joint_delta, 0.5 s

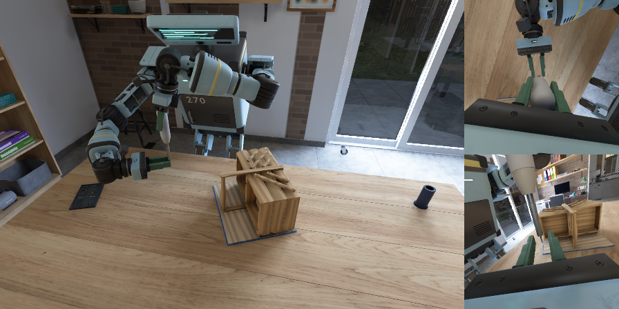R joints 91 22 -74 56 -24 87 81, 522 -28 949, -49 87 -3, 87 49 1, 26. L joints 123 11 -71 81 96 -96 -8, 518 -26 1098, 4 -26 -97, -99 -16 0, 34. Torso joints 412. Base. Camera 1213 364 1468, -82 -18 -54, -21 98 0

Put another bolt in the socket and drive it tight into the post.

R510507496482492521497500 L519516521498520472493490 B500500500
